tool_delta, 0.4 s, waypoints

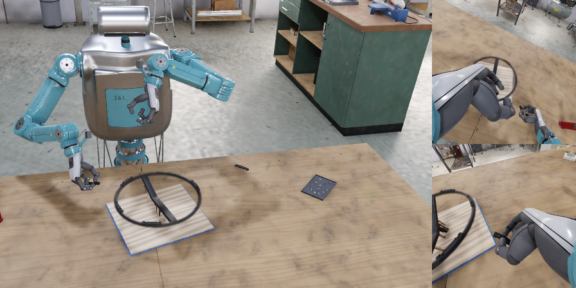R -393 1008 1326, 70 71 2, -29 32 -90, 0, tips 18 36 106, 19 58 107, 6 45 63. L -256 760 1397, -72 60 -35, -66 -45 60, 13, tips 17 -27 107, 17 -67 108, 6 -44 74. Base. Camera 1093, 3 52 85, 100 -5 0

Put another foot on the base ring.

R539451508520529507501t500504498i501495498m500500500 L485504494477525490501t500500500i500500500m500500500 B500501500
